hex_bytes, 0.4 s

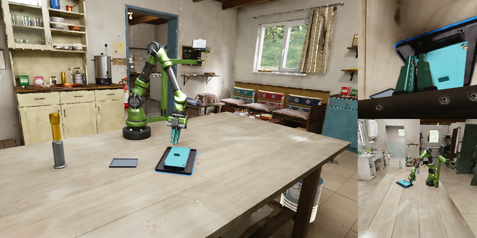R -9 388 1021, -11 93 -34, 95 0 -32, 8. Camera 438, 1 25 97, 100 -3 0

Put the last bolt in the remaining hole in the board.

81280081F800800800FFC
